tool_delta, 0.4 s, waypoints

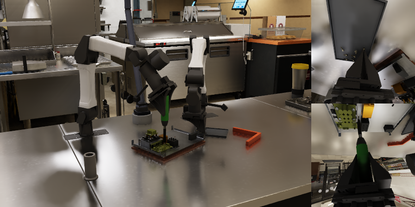R 29 389 1282, 55 79 -29, 47 0 88, 30. L 209 532 1452, -1 100 0, -31 0 -95, 1. Camera 1307, 0 26 96, 100 2 0

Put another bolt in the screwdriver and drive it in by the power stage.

R501500502500500500490 L500500500500500500499
